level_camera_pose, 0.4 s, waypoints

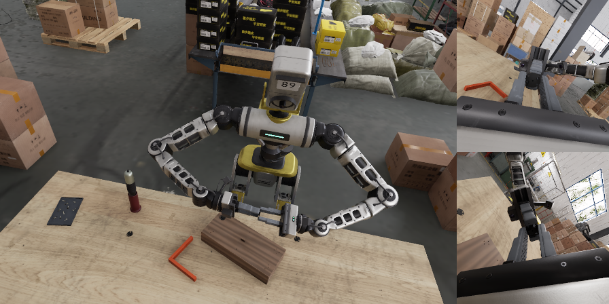R 155 837 662, 96 1 -29, -8 -95 -29, 20. L 178 839 656, -98 -14 13, 17 -31 93, 25. Base. Camera 1077, 5 65 76, 100 -7 0
R539709416596501471492405471020 L545710414402486513517469593025 B500500500

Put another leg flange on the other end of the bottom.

R540710415596501471492405471030 L545710414402486513517469593022
